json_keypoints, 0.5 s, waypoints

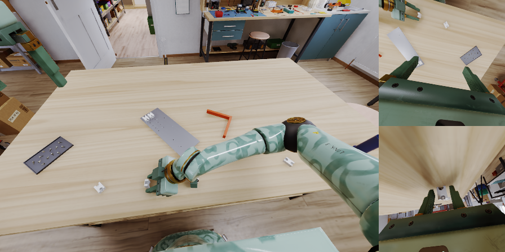R 337 109 21, 4 71 -71, -100 5 -1, 37. L 460 288 362, 0 0 -100, 0 100 0, 110. Base. Camera 179 -9 519, 62 -8 -78, -12 -99 0
{"right": {"points": [332.1, 24.6, 105.6, 365.3, 107.8, 20.9, 308.8, 110.7, 20.5]}, "left": {"points": [460.0, 288.3, 481.9, 459.9, 353.3, 361.9, 459.5, 223.3, 361.9]}, "base": [0.0, 0.0, 0.000]}

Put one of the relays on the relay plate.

{"right": {"points": [332.7, 24.8, 112.8, 347.6, 108.9, 28.0, 327.7, 110.0, 27.9]}, "left": {"points": [459.9, 288.1, 482.0, 459.9, 353.1, 362.0, 459.4, 223.1, 362.0]}}
